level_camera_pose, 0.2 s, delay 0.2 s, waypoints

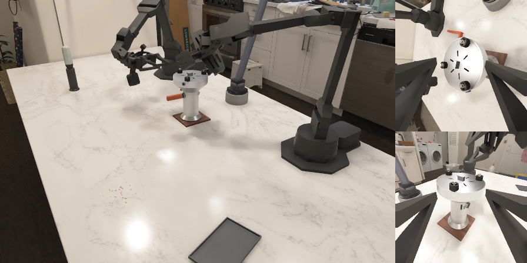R -136 363 1145, 91 13 -40, -39 -12 -91, 66. L 20 325 1046, -15 64 75, 50 71 -50, 66. Camera 565, 0 49 87, 100 0 0
R466591536591513460461488409066 L505581512485564575550571450066

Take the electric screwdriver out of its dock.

R448579548580513442440511421063 L504592507471519594588543518066
